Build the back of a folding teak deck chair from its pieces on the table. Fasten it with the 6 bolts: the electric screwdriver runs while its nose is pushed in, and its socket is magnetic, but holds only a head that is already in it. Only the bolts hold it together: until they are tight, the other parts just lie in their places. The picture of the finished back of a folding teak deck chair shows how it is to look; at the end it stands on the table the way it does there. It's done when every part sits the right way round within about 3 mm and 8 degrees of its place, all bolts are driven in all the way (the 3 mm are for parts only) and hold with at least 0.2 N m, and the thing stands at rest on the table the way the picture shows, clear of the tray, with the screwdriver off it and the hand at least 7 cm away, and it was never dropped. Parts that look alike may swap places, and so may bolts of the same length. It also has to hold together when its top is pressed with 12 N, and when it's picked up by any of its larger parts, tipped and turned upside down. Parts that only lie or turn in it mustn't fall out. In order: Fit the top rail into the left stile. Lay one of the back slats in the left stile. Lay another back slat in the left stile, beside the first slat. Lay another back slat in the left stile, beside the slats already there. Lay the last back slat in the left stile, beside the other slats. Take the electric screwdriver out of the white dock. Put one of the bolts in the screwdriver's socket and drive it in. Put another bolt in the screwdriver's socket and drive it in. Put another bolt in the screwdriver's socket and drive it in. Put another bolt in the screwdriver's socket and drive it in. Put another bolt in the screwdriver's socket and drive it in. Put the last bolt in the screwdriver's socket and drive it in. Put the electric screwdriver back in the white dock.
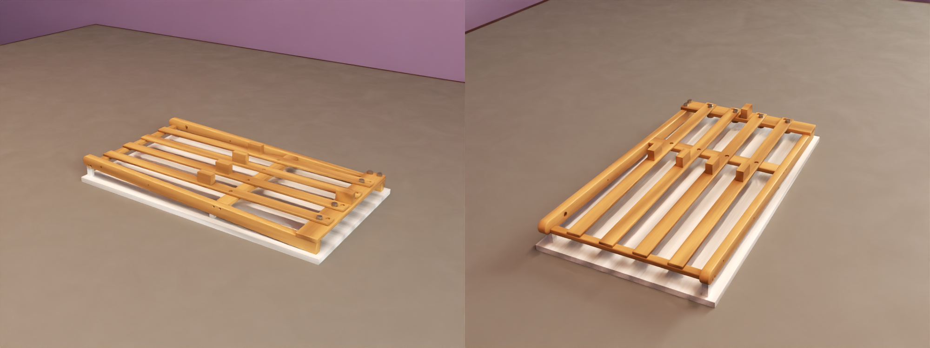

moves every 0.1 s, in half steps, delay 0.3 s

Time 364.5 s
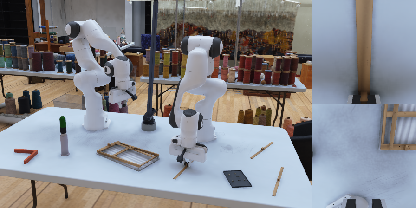C517 R454647708501600501440502420020e383541786 L545700628501600500413501549007e562551679

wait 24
R500488500
R499474498
R497448499
R496426501e473522541
R495404504
R493396505
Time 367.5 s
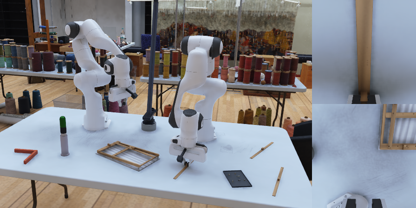C517 R454643708501600501440502420020e382542787 L545700628501600500413501549007e562551679

R491392504
R486390503
R475396503e488518524
R464410506
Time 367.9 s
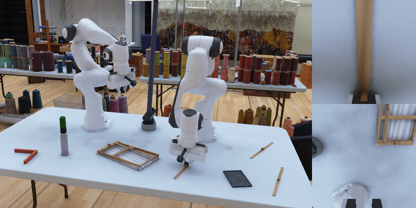C517 R453623709501600501440502420020e375547796 L545700628501600500413501549007e562551679

R452462508
R448518510
R459548510e474524517
R477542507e469516497
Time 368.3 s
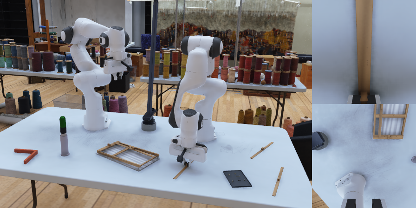C517 R447604710502600501440502420020e371552801 L545700628501600500413501549007e562551679

R491522504
R496508501
hold
R500500500
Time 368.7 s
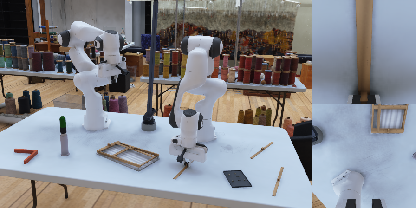C517 R440611711501600502440502420020e365557805 L545700628501600500413501549007e562551679

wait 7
L500496500
L500490500
L500476500
L498460501
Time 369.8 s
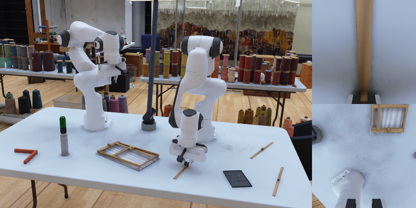C517 R439612712501600502440502420020e364557804 L545700628501600500413501549007e562551679

L484446504500498500500
L462440513502492499500
L446448521502484499500
L440464523500474500500
